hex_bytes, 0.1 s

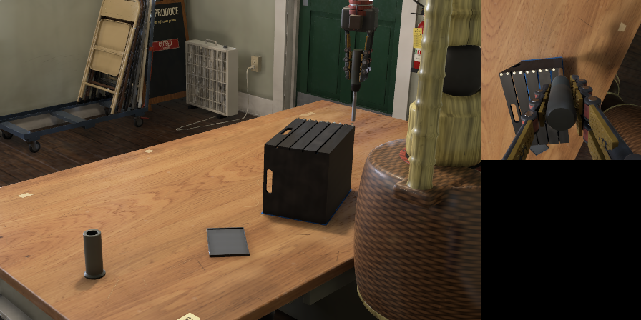R 328 423 1889, 0 100 -1, 90 -1 -43, 30. Base. Camera 778, 0 34 94, 100 -1 0

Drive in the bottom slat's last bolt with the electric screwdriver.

8007FB80A800800800E27800800800
